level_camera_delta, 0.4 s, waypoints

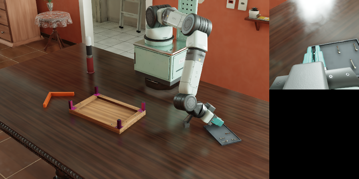R 372 791 1224, 75 60 26, 33 0 -94, 10. Camera 815, 0 46 89, 100 0 0

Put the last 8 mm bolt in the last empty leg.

R500503500500500500501
